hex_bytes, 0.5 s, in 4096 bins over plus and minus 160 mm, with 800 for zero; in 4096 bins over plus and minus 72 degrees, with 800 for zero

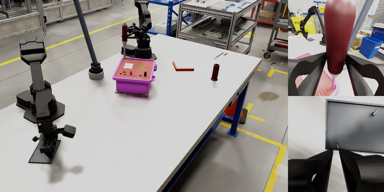R -367 824 862, 1 100 -1, -11 1 99, 12. L -106 592 1717, -77 24 -59, -60 5 80, 34. Camera 852, 2 52 86, 100 -3 0

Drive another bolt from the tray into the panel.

800800800800800800D0E800800800800800800A15
